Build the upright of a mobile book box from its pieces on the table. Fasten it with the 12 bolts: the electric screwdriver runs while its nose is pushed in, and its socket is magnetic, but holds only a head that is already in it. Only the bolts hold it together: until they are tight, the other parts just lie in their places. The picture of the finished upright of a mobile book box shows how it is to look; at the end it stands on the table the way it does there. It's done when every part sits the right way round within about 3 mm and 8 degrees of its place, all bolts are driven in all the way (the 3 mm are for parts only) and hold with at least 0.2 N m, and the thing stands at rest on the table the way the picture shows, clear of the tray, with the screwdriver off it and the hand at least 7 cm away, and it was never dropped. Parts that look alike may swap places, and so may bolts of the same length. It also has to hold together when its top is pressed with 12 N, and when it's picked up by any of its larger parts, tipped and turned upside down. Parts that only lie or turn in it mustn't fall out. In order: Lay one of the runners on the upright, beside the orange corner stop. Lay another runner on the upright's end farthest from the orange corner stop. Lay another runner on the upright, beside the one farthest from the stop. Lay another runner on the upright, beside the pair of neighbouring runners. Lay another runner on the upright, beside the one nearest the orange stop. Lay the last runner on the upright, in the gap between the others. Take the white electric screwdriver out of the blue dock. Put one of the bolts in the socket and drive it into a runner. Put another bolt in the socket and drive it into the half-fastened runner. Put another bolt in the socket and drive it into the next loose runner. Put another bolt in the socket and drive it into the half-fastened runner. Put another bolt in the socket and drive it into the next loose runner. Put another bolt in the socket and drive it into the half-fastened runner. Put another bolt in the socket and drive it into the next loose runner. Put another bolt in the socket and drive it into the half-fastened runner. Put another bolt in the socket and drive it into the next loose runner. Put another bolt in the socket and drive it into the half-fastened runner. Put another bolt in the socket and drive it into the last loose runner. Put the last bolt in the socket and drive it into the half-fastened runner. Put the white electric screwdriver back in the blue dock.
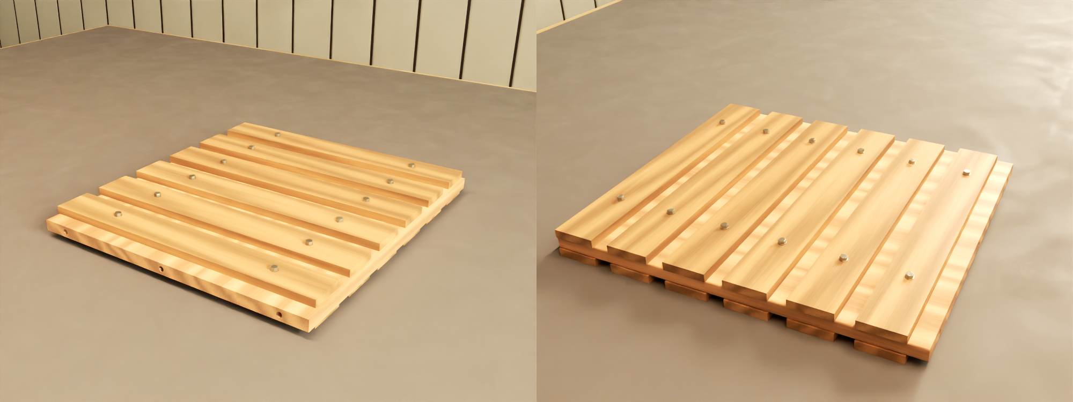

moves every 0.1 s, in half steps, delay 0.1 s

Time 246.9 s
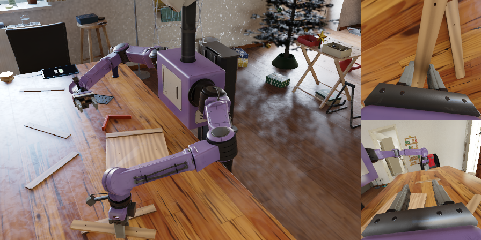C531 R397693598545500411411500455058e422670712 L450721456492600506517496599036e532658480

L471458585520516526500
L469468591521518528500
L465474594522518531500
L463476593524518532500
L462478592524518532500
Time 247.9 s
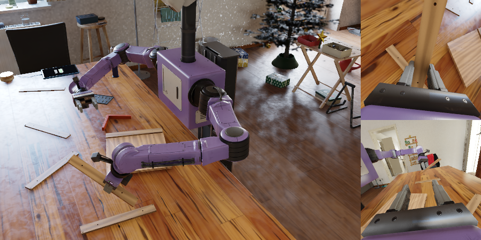C531 R397693598545500411411500455058e422670712 L434710497457580543548480585036e541660481

L463476595523518533500
L468476597524518532500
L470474598524518532500
L472474599524518532500
L470476598524518532500
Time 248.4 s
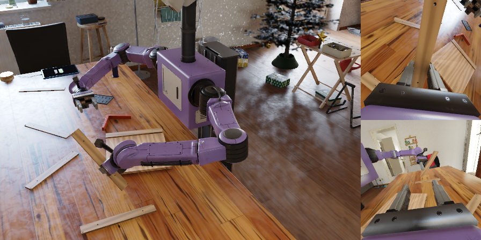C531 R397693598545500411411500455058e422670712 L427705518448560561564480574036e539661481

L471478596524518532500e477522499
R502498496 L470480594524518532500
R505490487 L470482594523518533500
R511478474 L470482594523518533500
R520466458 L471482592524518532500
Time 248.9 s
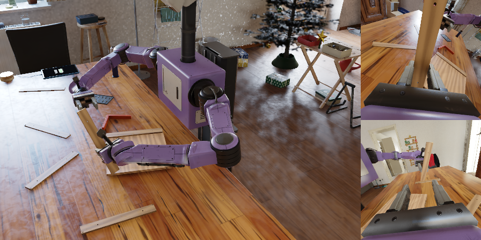C531 R398692596545500411411500455058e421670711 L421701536446538575577484562036e532666481

R527458446 L469480589524516532500
R530460439 L468478588524516532500
R530468439e484514476 L468478588522516531500e443562517
R528478442 L470478587522518531500
R526486448e489530474 L472478577521516528500e450580531
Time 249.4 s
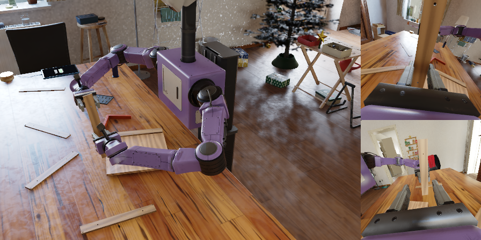C531 R404684584545500411411500455058e418671707 L414696556452512587587494549036e520677483

R523492455 L478482562517512522500e461574531
R519496465e495528481 L484486543513508516500
R511498479 L493492523e487534516
hold
R501500498
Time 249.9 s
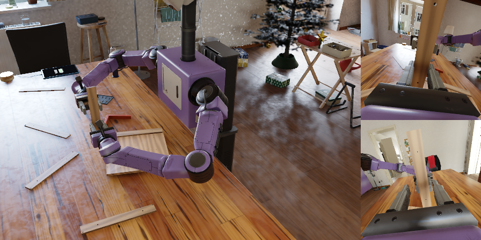C531 R407683577545500411411500455058e417676703 L411693565456499590590500544036e514688488

hold
hold
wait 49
R500500500500500500503
R504500491
R507500477500500500493e494518482
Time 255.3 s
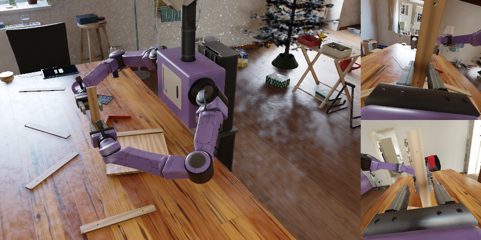C531 R407683577545500411411500455061e417676703 L411693565456499590590500544036e514688488

R511500463
R515500454501500498500e490534466
R514500456
R515500463501500498496
R512500470e495518476
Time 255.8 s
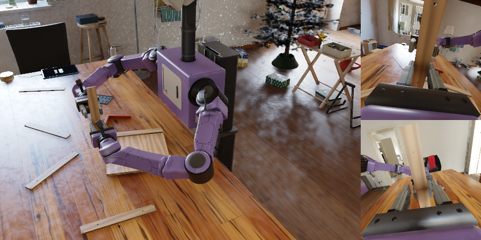C531 R411683567545500411411501455050e414681696 L411693565456499590590500544036e514688488

R513500475
R510500482
R506500490
hold
R500500500500500500497
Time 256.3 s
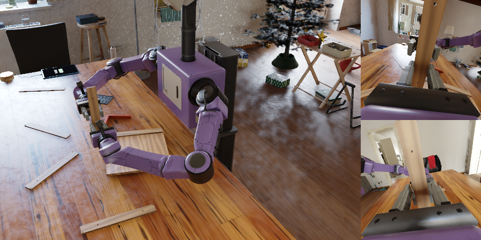C531 R412683564545500411411501455050e414683693 L411693565456499590590500544036e514688488

R500500500498500499507
R500500500498500499507
hold
hold
R500500500500500500460
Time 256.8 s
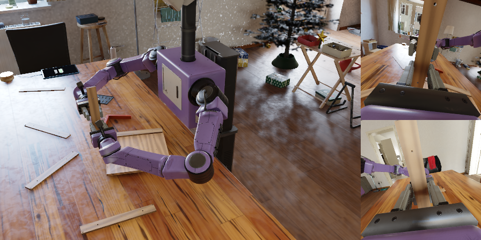C531 R412683564545499411411501455035e414684693 L411693565456499590590500544036e514688488

R500500500500500500460
R499500502502500501490
R499500502502500501490
R500500500499500502490
L502500501
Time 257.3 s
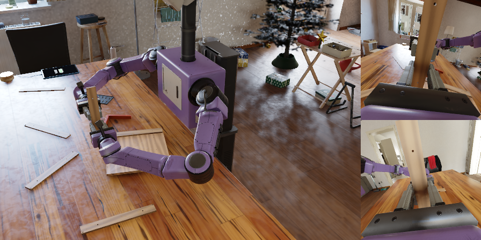C531 R412683564545499411411501455035e414684693 L411693565456499590590500544036e514688488

hold
hold
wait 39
L502500501500500500523
hold
L500500500
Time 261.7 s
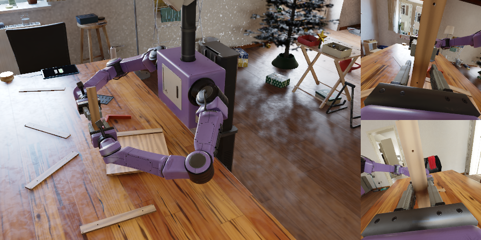C531 R412683564545499411411500455035e414684693 L411693565456499590590500544059e515688488

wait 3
L501500498
L507500488
L514500471
L525500445499498497500
L533504421498496490500
